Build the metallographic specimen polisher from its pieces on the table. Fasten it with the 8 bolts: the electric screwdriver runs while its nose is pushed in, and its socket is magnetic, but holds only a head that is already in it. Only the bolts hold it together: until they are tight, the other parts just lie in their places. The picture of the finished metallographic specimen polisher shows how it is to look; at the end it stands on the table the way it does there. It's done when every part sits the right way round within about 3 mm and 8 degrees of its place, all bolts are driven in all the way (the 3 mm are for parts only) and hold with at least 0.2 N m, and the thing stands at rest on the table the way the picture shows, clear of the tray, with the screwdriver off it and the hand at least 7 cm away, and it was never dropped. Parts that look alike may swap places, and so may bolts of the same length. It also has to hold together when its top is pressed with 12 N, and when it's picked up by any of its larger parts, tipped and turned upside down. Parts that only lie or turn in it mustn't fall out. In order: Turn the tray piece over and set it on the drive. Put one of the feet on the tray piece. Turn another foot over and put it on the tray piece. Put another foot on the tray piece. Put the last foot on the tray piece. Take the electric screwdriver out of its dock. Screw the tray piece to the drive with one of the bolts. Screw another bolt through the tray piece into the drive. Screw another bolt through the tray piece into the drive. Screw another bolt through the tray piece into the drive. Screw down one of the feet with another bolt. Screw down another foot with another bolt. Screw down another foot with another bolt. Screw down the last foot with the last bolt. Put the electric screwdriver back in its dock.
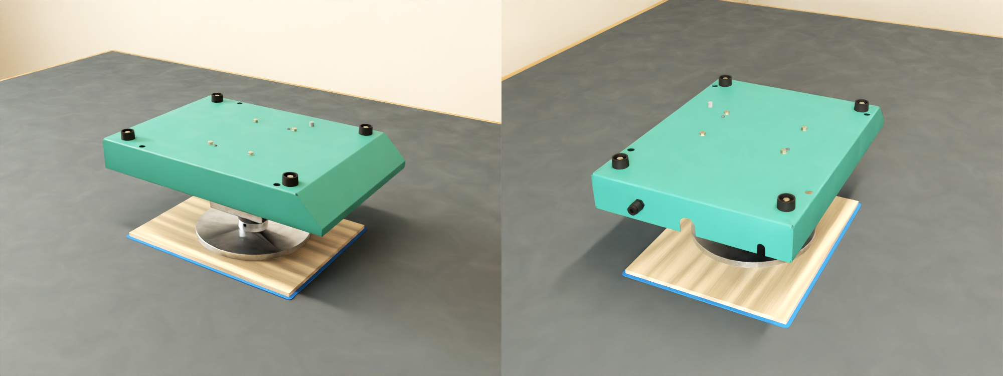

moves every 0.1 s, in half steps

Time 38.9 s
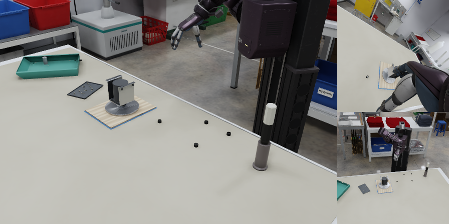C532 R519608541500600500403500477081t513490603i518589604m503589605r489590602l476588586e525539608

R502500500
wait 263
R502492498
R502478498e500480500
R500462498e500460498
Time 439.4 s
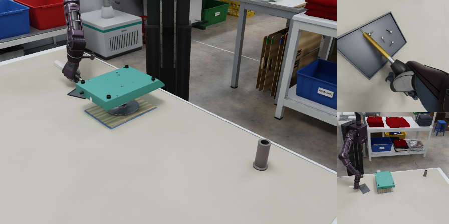C532 R389676608493579561457553427000t530553586i517531558m505530558r493526555l482525553e395576642

R504498504512506499500
R504496504518508494500i500508490
R508496503519510492500m499510490
R509496505519510492500
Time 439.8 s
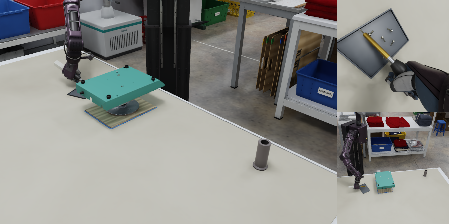C532 R390675609499573568456561434000t529553586i516531558m505530558r493526555l482525553e397578639

R507496505519510492500
R505494506520510494500l499510484
R509494505520510494500
R508496503518508494500
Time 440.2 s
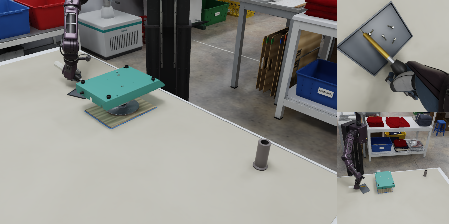C532 R392674610510563577456572446000t529553586i516531558m504530558r493526555l482525553e400581636

R506500501510504497500m500510490
Ri501507490
hold
hold
hold
Ri502507490
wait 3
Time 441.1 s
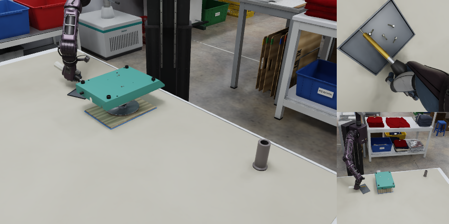C532 R392674611514559580458576452000t530553586i517531558m504529558r493526555l482525553e402582635

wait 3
Ri501507489
hold
R502498500
R502496500
R498494502
R494492505i500508490m500510489
R494492505
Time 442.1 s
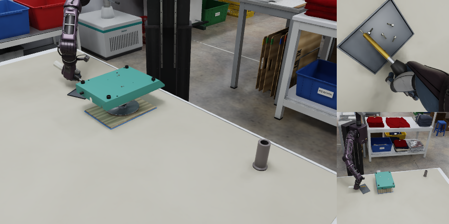C532 R392673611514558580457576452000t530553586i517531558m505529558r493526555l482525553e401581635

hold
hold
hold
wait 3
Ri501507489
